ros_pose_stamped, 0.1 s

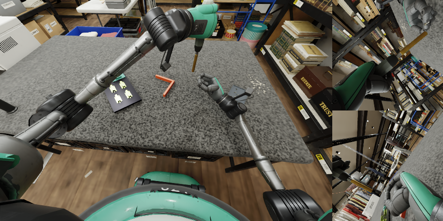R 553 -80 155, 6 97 24, 100 -7 3, 0, tips 18 41 106, 19 53 107, 6 45 63, -10 43 56, -22 42 51. L 609 -55 356, 100 -2 -6, 3 99 13, 0, tips 34 -64 103, 20 -39 66, 6 -38 66, -9 -34 62, -22 -32 59. Base. Camera 137 8 509, 55 7 -83, 10 -99 -1
right_pose: {position: {x: 0.5528, y: -0.0797, z: 0.1553}, orientation: {x: -0.440, y: -0.430, z: -0.582, w: 0.532}}
right_gripper: {position: 0.0000}
right_thumb: {thumb_x: 0.0180, thumb_y: 0.0406, thumb_z: 0.1060}
right_index: {index_x: 0.0192, index_y: 0.0527, index_z: 0.1069}
right_middle: {middle_x: 0.0063, middle_y: 0.0445, middle_z: 0.0630}
right_ring: {ring_x: -0.0097, ring_y: 0.0429, ring_z: 0.0560}
right_little: {little_x: -0.0218, little_y: 0.0419, little_z: 0.0513}
left_pose: {position: {x: 0.6089, y: -0.0547, z: 0.3562}, orientation: {x: 0.057, y: 0.725, z: 0.037, w: 0.685}}
left_gripper: {position: 0.0000}
left_thumb: {thumb_x: 0.0345, thumb_y: -0.0643, thumb_z: 0.1027}
left_index: {index_x: 0.0200, index_y: -0.0393, index_z: 0.0660}
left_middle: {middle_x: 0.0055, middle_y: -0.0380, middle_z: 0.0661}
left_ring: {ring_x: -0.0091, ring_y: -0.0339, ring_z: 0.0622}
left_little: {little_x: -0.0219, little_y: -0.0321, little_z: 0.0594}
base: {forward: 0.0000, left: 0.0000, turn_left: 0.000}

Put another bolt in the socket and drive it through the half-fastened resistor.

right_pose: {position: {x: 0.5528, y: -0.0636, z: 0.1550}, orientation: {x: -0.431, y: -0.435, z: -0.574, w: 0.544}}
right_thumb: {thumb_x: 0.0179, thumb_y: 0.0444, thumb_z: 0.1040}
right_index: {index_x: 0.0195, index_y: 0.0491, index_z: 0.1054}
right_middle: {middle_x: 0.0063, middle_y: 0.0445, middle_z: 0.0636}
right_ring: {ring_x: -0.0098, ring_y: 0.0430, ring_z: 0.0557}
right_little: {little_x: -0.0214, little_y: 0.0420, little_z: 0.0513}
left_pose: {position: {x: 0.6096, y: -0.0695, z: 0.3407}, orientation: {x: 0.073, y: 0.727, z: 0.022, w: 0.682}}
left_thumb: {thumb_x: 0.0340, thumb_y: -0.0653, thumb_z: 0.1020}
left_index: {index_x: 0.0208, index_y: -0.0472, index_z: 0.0580}
left_middle: {middle_x: 0.0051, middle_y: -0.0451, middle_z: 0.0582}
left_ring: {ring_x: -0.0102, ring_y: -0.0409, ring_z: 0.0533}
left_little: {little_x: -0.0230, little_y: -0.0410, little_z: 0.0474}
base: {forward: 0.0000, left: 0.0001, turn_left: 0.000}
